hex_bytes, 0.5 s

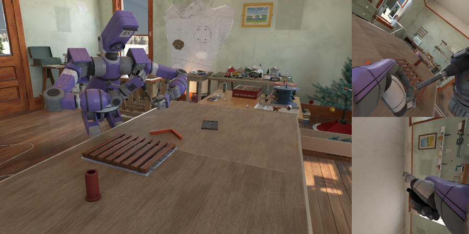R -166 133 1308, 43 -66 62, 70 -19 -69, 0, tips 67 95 79, 21 34 77, 5 30 66, -11 30 64. L -129 331 1311, -87 23 -43, -46 -5 89, 0, tips 18 -40 107, 19 -51 108, 7 -45 63, -10 -43 56. Base. Camera 1237, 1 29 96, 100 -2 0

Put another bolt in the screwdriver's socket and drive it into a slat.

800800800800800800FFF80080080080080080080080080080080080082F8058097C97FF7E6FFF800800800800800800800800800800800800800800800
